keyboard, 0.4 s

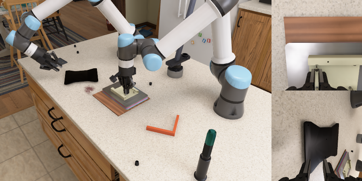R -463 670 1220, 70 70 14, 69 -71 14, 24. L -43 690 1011, 0 100 0, -66 0 75, 6. Camera 761, 1 57 82, 100 -1 0

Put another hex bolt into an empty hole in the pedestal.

R> f3 L> x6
